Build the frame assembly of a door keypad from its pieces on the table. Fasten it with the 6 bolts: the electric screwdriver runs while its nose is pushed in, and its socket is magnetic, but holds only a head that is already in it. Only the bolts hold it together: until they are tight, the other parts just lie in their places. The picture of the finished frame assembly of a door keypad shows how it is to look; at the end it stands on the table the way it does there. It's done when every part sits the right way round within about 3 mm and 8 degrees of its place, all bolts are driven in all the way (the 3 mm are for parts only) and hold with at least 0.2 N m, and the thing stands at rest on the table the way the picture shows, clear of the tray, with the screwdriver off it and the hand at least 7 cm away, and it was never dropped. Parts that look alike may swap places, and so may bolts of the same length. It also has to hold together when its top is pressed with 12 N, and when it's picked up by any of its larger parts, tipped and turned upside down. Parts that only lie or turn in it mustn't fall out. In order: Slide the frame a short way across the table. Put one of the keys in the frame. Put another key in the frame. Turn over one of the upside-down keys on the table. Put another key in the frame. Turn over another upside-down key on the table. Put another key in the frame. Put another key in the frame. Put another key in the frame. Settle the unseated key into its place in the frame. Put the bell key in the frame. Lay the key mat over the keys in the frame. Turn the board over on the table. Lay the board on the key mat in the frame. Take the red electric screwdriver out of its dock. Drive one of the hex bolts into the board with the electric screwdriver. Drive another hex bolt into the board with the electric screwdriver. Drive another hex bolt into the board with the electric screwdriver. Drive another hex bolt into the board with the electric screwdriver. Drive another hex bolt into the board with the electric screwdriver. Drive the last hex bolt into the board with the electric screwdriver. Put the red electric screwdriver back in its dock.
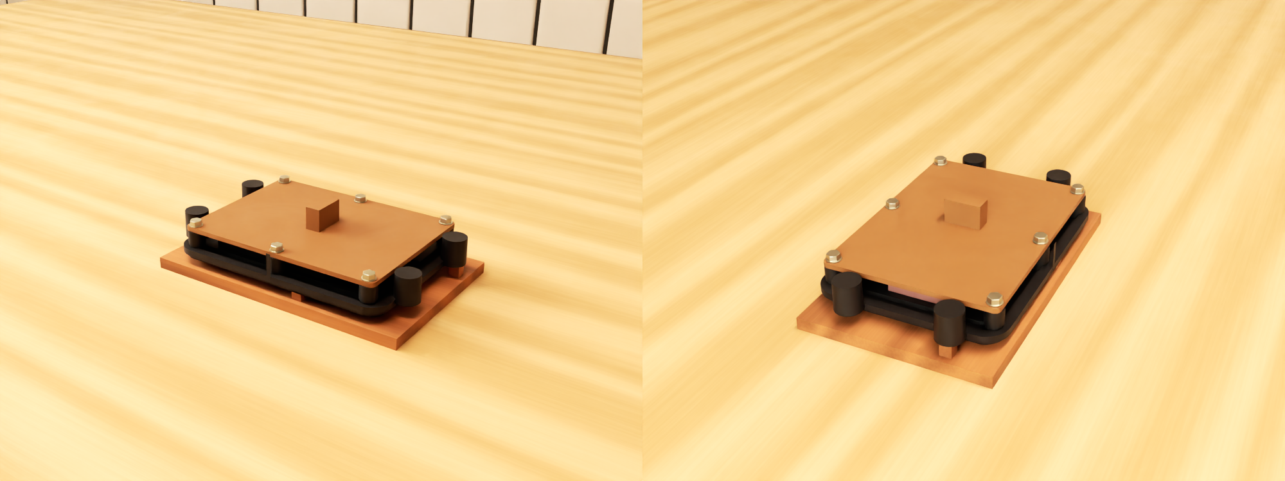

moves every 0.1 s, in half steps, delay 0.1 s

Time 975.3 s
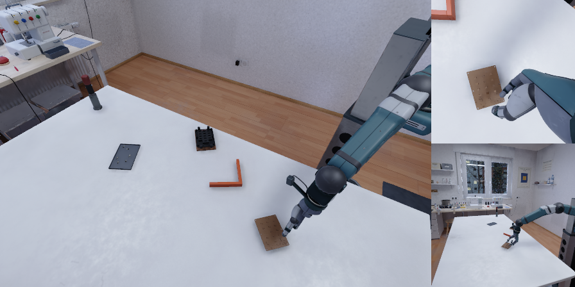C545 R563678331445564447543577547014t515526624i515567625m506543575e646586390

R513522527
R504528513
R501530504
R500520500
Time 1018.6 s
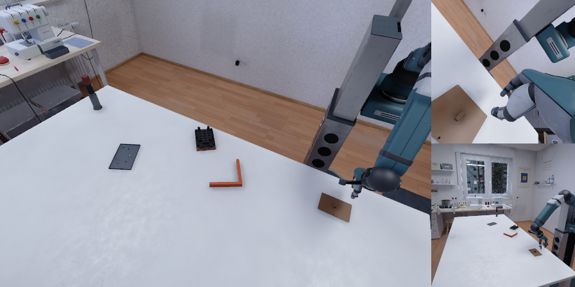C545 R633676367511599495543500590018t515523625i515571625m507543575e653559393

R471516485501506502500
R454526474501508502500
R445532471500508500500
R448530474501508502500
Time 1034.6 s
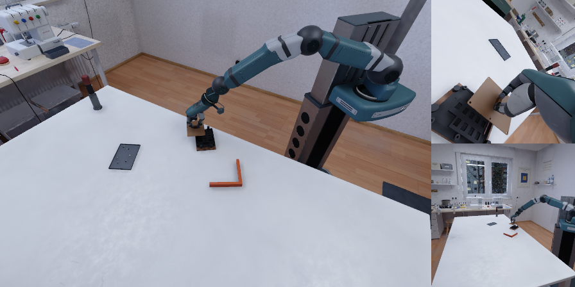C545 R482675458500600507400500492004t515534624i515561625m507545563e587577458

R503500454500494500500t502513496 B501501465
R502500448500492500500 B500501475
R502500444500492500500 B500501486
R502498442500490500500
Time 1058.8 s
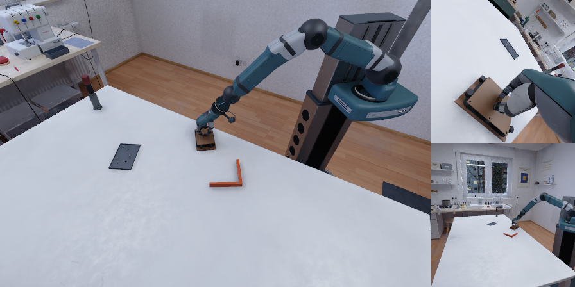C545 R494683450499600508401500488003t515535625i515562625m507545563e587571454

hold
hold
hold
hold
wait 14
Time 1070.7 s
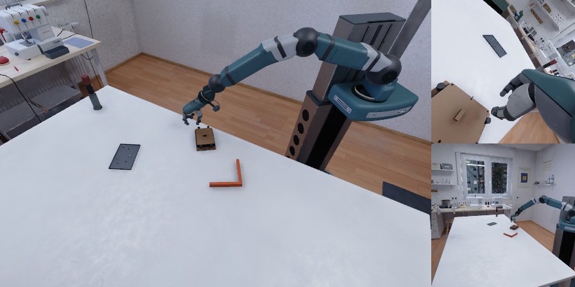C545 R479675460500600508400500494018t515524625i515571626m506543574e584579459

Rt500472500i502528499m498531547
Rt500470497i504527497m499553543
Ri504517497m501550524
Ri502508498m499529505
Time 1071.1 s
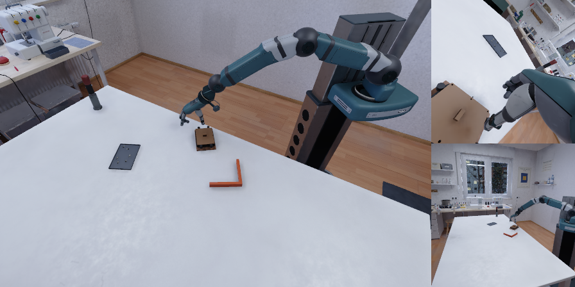C545 R479675460500600508400500494082t515494625i519601625m505581624e584579459

Ri502503499m499517500
hold
hold
hold
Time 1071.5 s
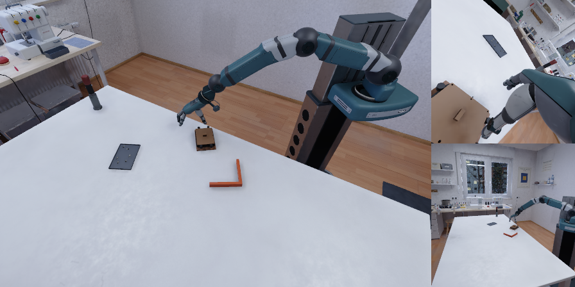C545 R479675460500600508400500494096t515488623i521605625m504605626e584579459

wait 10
R507500496503496501500
R518500484506490506500
R531498471510484511500
R539496464513478515500
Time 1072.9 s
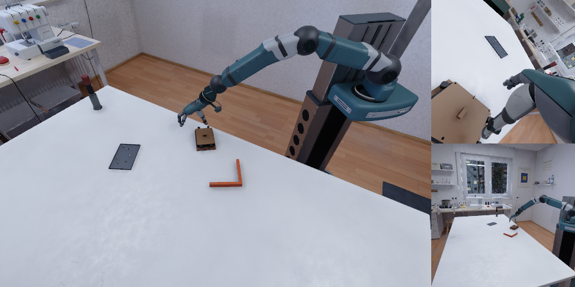C545 R480675459497599510401498490096t515488623i521604625m504606626e585576458

R544496461518474515500
R548496459518474515500
R547496457518474515500
R548496459518474515500
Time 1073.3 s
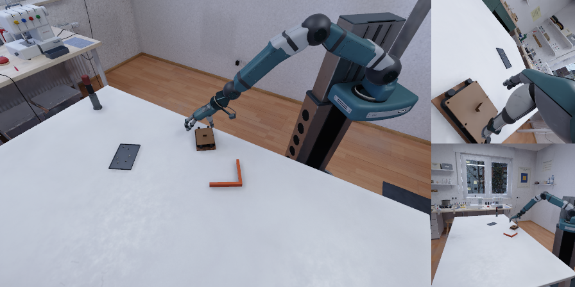C545 R489674451483597520405489471096t515488623i521604625m504606626e589566454

R550496459518476517500
R551494463518476517500
R552494464520476517500
R550496467521476519500
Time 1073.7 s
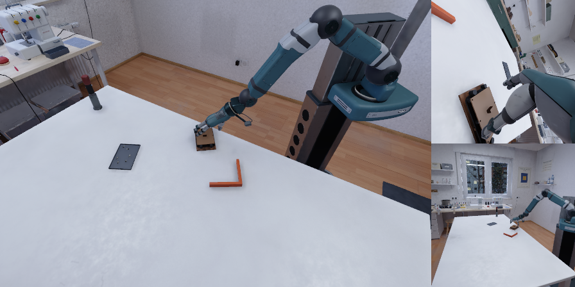C545 R500673443465590528414482452096t515488623i521604625m504606626e594559450

R551496469521478519500
R552494471519478519500
R553492470519478519500
R553494470521480520500
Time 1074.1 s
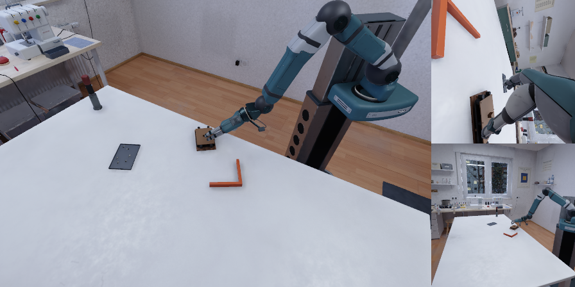C545 R510671436448578533427479435096t515488623i521604625m504606626e596555446

R553494470521480520500
R554492472521480520500
R557490475520482523500
R558488477520482523500
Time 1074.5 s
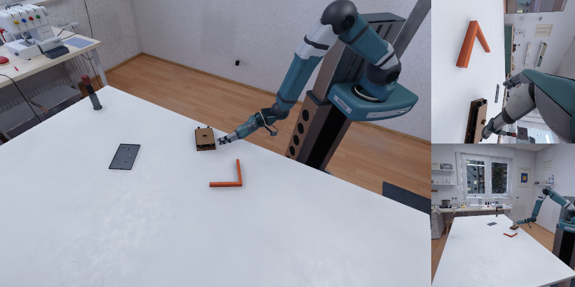C545 R522669430431563535442480421096t515488623i521604625m504606626e598554441

R558488477522482522500
R558490479521484525500
R559490481521484525500
R559490481521484525500
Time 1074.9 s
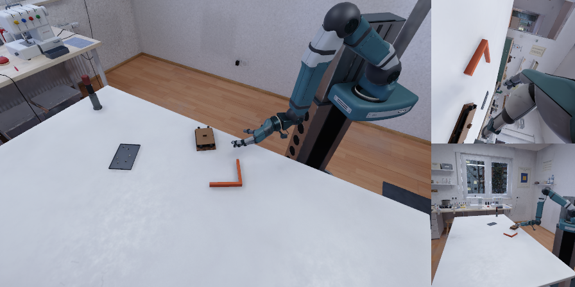C545 R534665425417544533456484411096t515488623i521604625m504606626e598555437

R562490482521486527500
R563490486521486527500
R560488489521488527500
R556488490519490525500
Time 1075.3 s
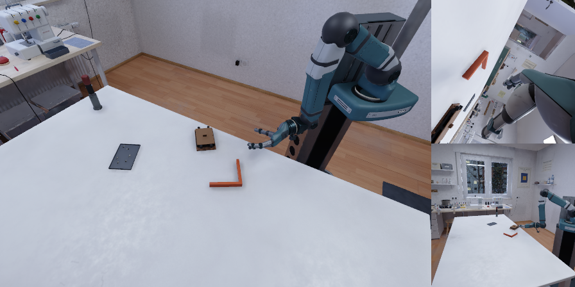C545 R547662421407522529469492405096t515488623i521604625m504606626e597560431

R550492492516492522500
R540494493512494517500
R528496495508496512500
R515498500504498507500
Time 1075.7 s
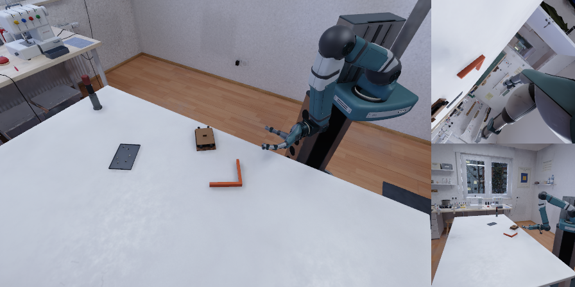C545 R558659419403503524476499403096t515488623i521604625m504606626e595567426

hold
hold
hold
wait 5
B500500502
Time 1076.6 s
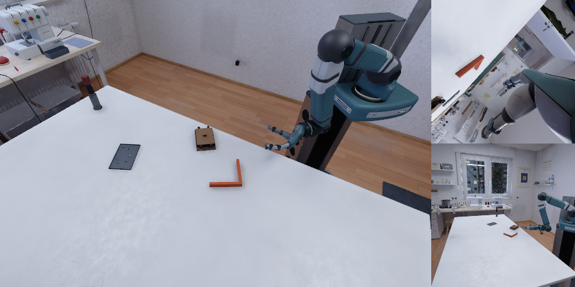C545 R560658419403500523477500403096t515488623i521604625m504606626e595569425

R501500496 B500500508
R506500487500496500500 B500500518
R514500477500494500500 B500500530
R519500472500492500500 B500500540
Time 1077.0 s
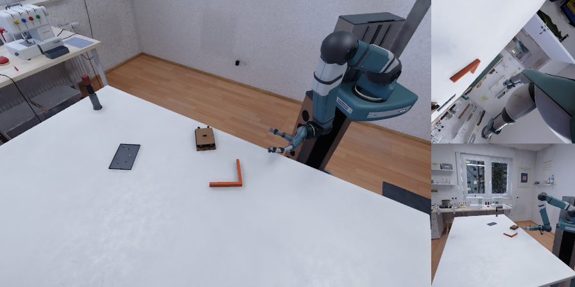C545 R563658413402500518482500402096t515488623i521604625m504606626e596569422

R519500470500490500500 B500500549
R520500471500490500500 B500500557
R522500476500492500500 B500500564
R521500481500492500500 B499500571
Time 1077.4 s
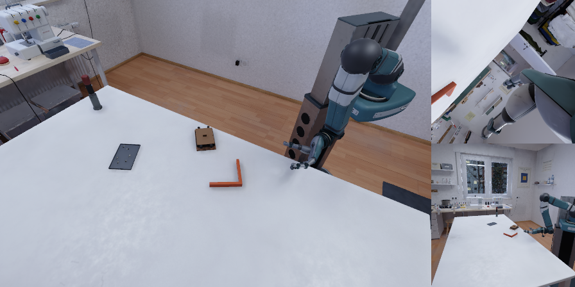C545 R578658392400500495505500400096t515488623i521604625m504606626e607569409

R519500484500494500500 B499500575
R514500488500494500500 B499500577
R512500490 B499500578
R508500495 B499500578
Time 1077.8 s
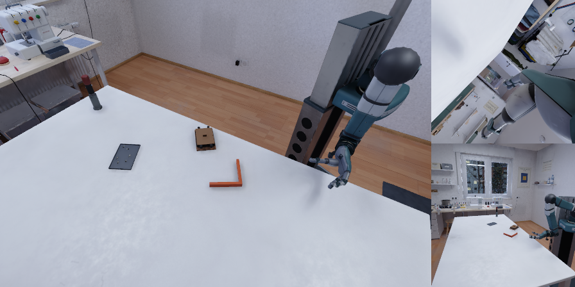C545 R602658372405500468532500405096t515488623i521604625m504606626e625569395

B499500576
R500498502 B499500573
R493498502500502500500 B499500567
R488500505500504500500 B499501561
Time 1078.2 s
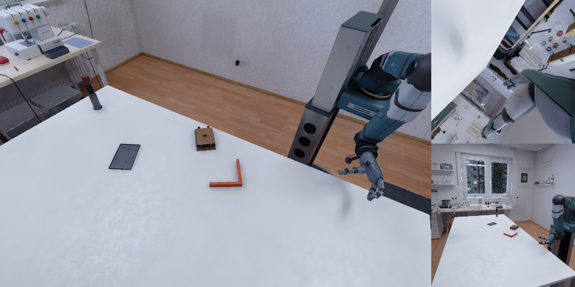C545 R627658361415500447553500415096t515488623i521604625m504606626e644569388

R483500506500504500500 B499501554
R478500506500506500500 B499501545
R472500507500508500500 B499501534
R467500507500508500500 B499501524
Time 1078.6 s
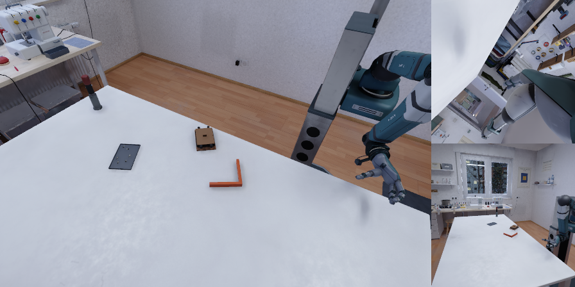C545 R640658357421500438562500421096t515488623i521604625m504606626e656569387

R465500506500510500500 B499501514
R464500507500510500500 B498501505
R468500507500508500500 B496501500
R475500506500506500500 B492501499
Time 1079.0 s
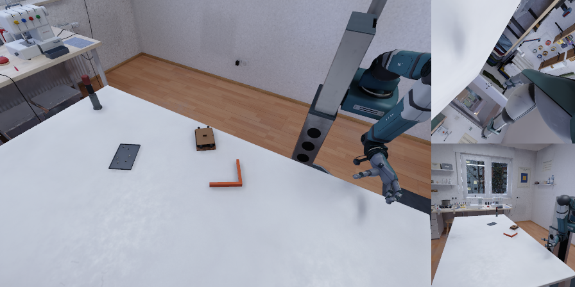C545 R635658358419500441559500419096t515488623i521604625m504606626e654569388

R486500504 B487501501
R496500502 B483501504
R503500499 B479501506
R505500499 B475500507
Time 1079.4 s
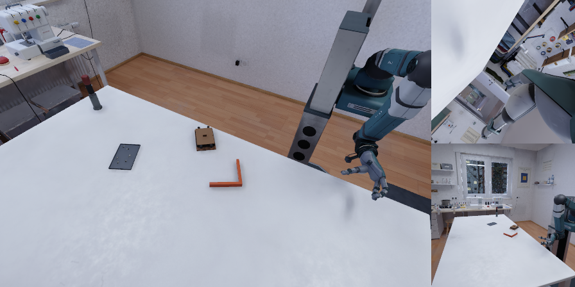C545 R626658362417500444556500417096t515488623i521604625m504606626e646569391

R505500498500498500500 B471500509
R505500498 B468500510
B463499510
B459499510
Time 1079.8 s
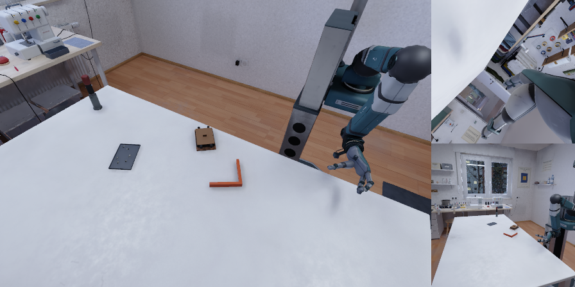C545 R616658368418500443557500418096t515488623i521604625m504606626e636569397

B456499508
R497498501 B453499506
R496498500 B449499506
R496500500 B446498505
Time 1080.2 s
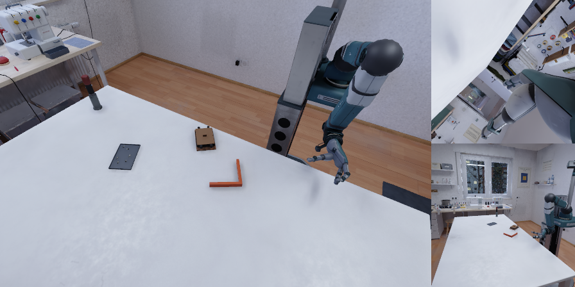C545 R599658378418500443557500418096t515488623i521604625m504606626e620569407

R496500500498500499500 B443498505
B440498502
R496500500500502500500 B438498501
R493500500 B435498500
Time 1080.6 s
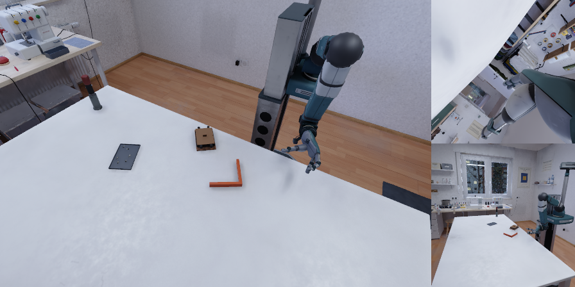C545 R577658390418500442558500418096t515488623i521604625m504606626e598569419

R495500501 B433499498
R496500502 B431499497
R496500502 B430499498
R499500502500500500500 B428499498
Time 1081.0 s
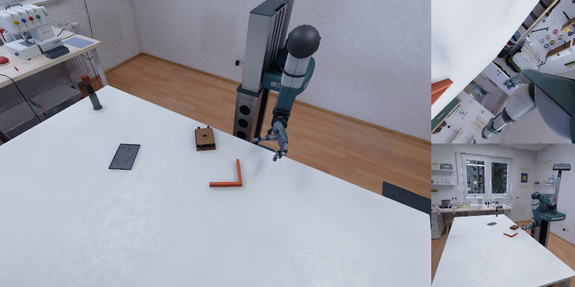C545 R550658404418500443557500418096t515488623i521604625m504606626e572569433

B427499497
B427499497
R500500500 B426500497
B425500497
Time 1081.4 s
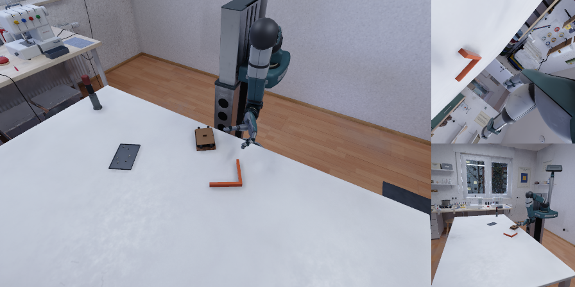C545 R522658420418500443557500418096t515488623i521604625m504606626e544569448

B425499499
R503500499 B425499500
B425500498
R499500502 B425500497
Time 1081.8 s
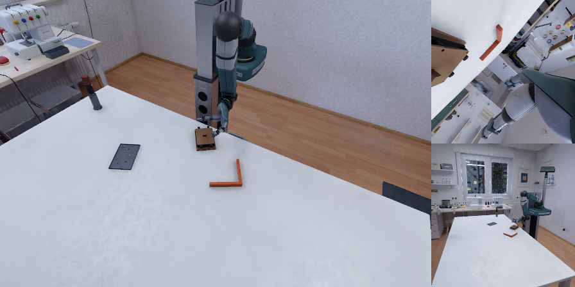C545 R493658436418500443557500418096t515488623i521604625m504606626e515569464

B427500499
R502500501 B428500500
R503500499 B429500500
B430500500
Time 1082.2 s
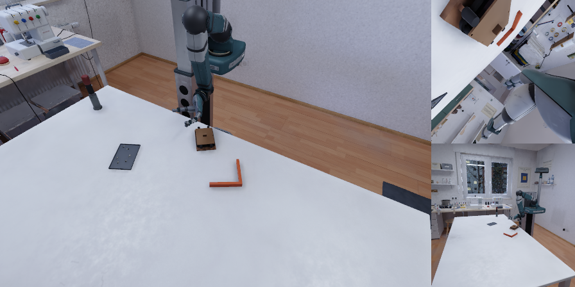C545 R464658452418500443557500418096t515488623i521604625m504606626e487569480

B432500499
B435500499
B437500500
B439500500
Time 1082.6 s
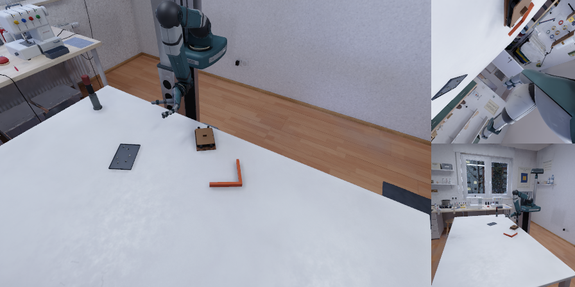C545 R438658466418500443557500418096t515488623i521604625m504606626e460569494

B442500500
B445500500
R503500499 B448500500
B451500499
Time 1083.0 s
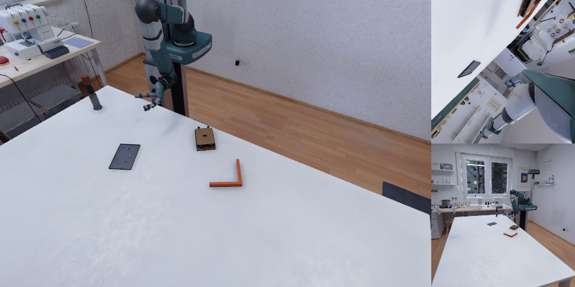C545 R416658478418500443557500418096t515488623i521604625m504606626e438569507

B454500499
B458500500
B462500500
B466500500
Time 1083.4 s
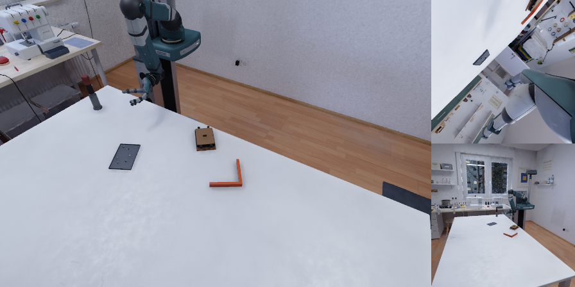C545 R399658488418500443557500418096t515488623i521604625m504606626e420569517

B470500500
B473500500
B477500500
B482500500
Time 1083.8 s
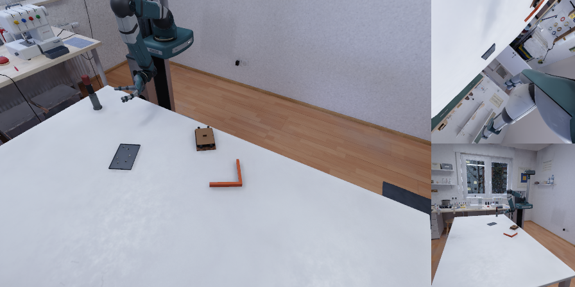C545 R388658494418500443557500418096t515488623i521604625m504606626e408569523

B487500500
B490500501
hold
B498500501
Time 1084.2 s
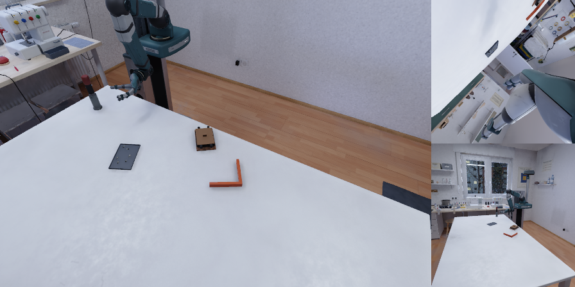C545 R383658497417500444556500417096t515488623i521604625m504606626e402569526

hold
B498500501
B497500501
B496500500
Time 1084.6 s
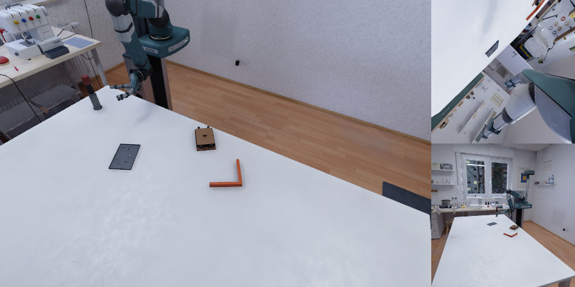C545 R383658497417500444556500417096t515488623i521604625m504606626e402569527

B496500500
B495500500
B493500500
B492500500
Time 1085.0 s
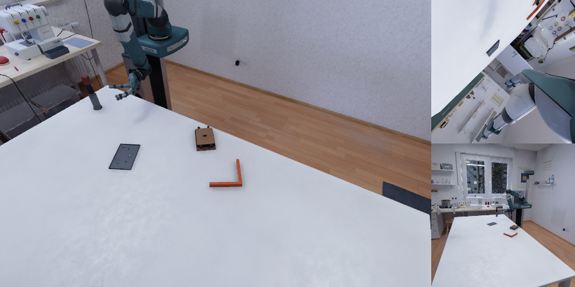C545 R381658498418500443557500418096t515488623i521604625m504606626e400569528

B492500500
B492500500
B491500500
B490500500
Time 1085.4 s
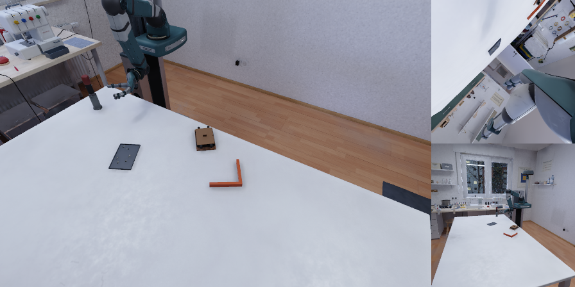C545 R378658500418500443557500418096t515488623i521604625m504606626e397569529

B490500499
B490500499
B489500500
B489500500
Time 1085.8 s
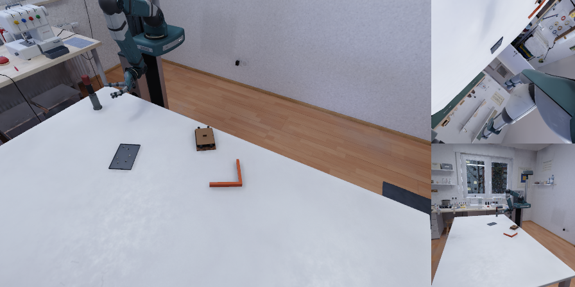C545 R374658502417500444556500417096t515488623i521604625m504606626e393569532

B489500500
B490500500
B490500500
B490500500
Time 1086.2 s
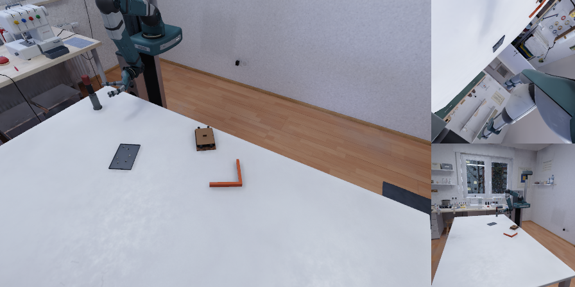C545 R370658504417500444556500417096t515488623i521604625m504606626e389569534

B490500500
B491500500
B492500500
B492500500
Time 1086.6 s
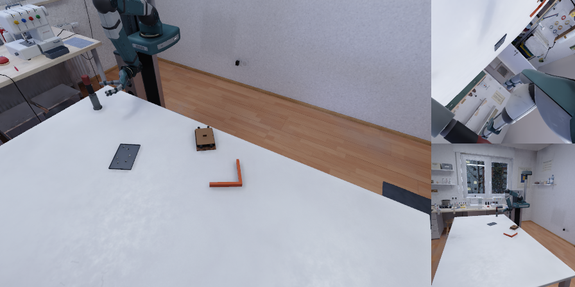C545 R366658506417500444556500417096t515488623i521604625m504606626e385569536

B492500500
B493500500
B495500500
B496500500
